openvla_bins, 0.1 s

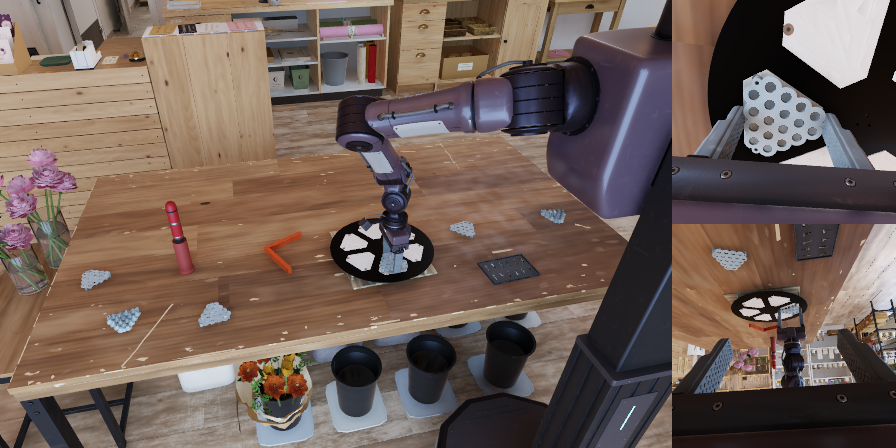R 641 -163 1268, -74 62 25, 21 56 -80, 100. L 158 101 1314, 1 82 57, -25 -55 80, 74. Base. Camera 1644, -1 -82 -58

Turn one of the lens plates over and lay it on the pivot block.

128 128 128 128 128 128 233 128 129 128 128 128 128 147 128 128 128
